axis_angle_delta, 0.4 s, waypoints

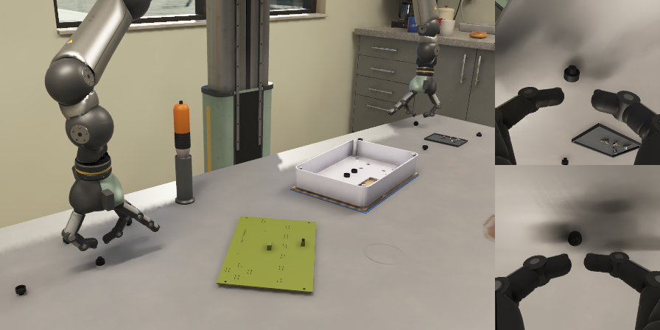R 355 -681 42, -9 2 -100, -4 100 2, 11, tips 0 -15 129, 23 103 129, 0 13 130, -23 103 129. L 172 596 33, 10 -16 -98, 76 65 -3, 24, tips 0 22 128, 23 -100 131, 0 -20 131, -23 -101 131. Base. Camera 1172 -986 514, -73 58 -35, 62 78 1

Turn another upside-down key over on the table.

right position: 0.0 0.0 0.1; gripper: 1.1; thumb: 0.0 0.0 0.0; index: 0.0 0.1 0.0; middle: 0.0 0.0 0.0; ring: 0.0 0.0 0.0
left position: 0.5 0.0 0.4; rotation: 0.85 0.53 -0.07 10.8; gripper: 2.3; thumb: 0.0 -0.1 0.0; index: 0.0 -0.3 -0.3; middle: 0.0 0.1 0.0; ring: 0.0 -0.3 -0.3
base: 0.0 0.0 0.0
